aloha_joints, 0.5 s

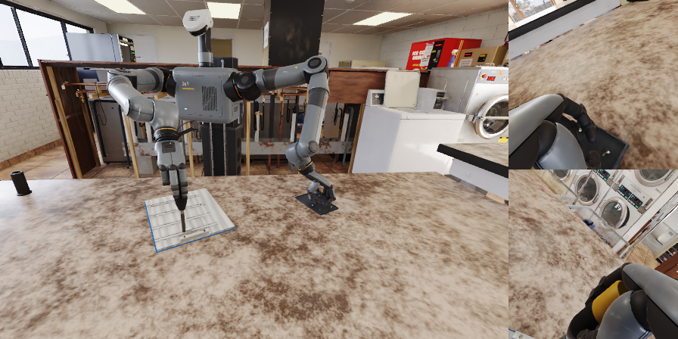R joints 90 16 -84 52 -99 44 -153, 638 183 940, 2 4 -100, 83 56 4, 27, tips 17 27 123, 26 70 125, 6 70 124, -14 42 56. L joints 36 108 -84 108 -132 53 -30, 326 581 780, 26 2 -97, 25 -97 5, 1, tips 17 -34 108, 25 -59 109, 6 -44 74, -13 -40 67. Torso joints 640. Base. Camera 1150 526 1245, -90 -23 -38, -26 97 2
[0.634, 1.889, -1.462, 1.885, -2.296, 0.922, -0.519, 0.01, 0.017, -0.034, 0.108, 0.025, -0.059, 0.109, 0.006, -0.044, 0.074, -0.013, -0.040, 0.067, 1.572, 0.280, -1.464, 0.913, -1.728, 0.772, -2.676, 0.28, 0.017, 0.027, 0.123, 0.026, 0.070, 0.125, 0.006, 0.070, 0.124, -0.014, 0.042, 0.056, 0.640, 0.000, 0.000, 0.000]

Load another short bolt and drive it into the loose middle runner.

[0.634, 1.890, -1.462, 1.887, -2.297, 0.922, -0.516, 0.01, 0.018, -0.034, 0.108, 0.025, -0.059, 0.109, 0.006, -0.044, 0.074, -0.013, -0.040, 0.066, 1.582, 0.289, -1.458, 0.923, -1.722, 0.783, -2.677, 0.12, 0.021, 0.060, 0.110, 0.026, 0.053, 0.119, 0.005, 0.054, 0.117, -0.013, 0.042, 0.056, 0.640, 0.000, 0.000, 0.000]
